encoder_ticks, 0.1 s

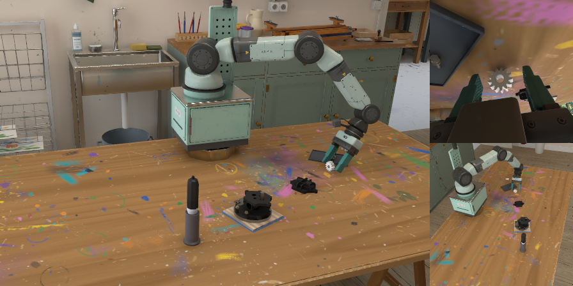R joints -61 75 3 65 -23 71 -20, 290 372 25, 6 -57 -82, 99 11 0, 64. Camera 1626 -619 775, -86 34 -39, 35 94 4
1355,2907,2080,2793,1791,2855,1819,64

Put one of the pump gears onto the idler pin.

1415,2802,2110,2982,1792,2620,1818,64
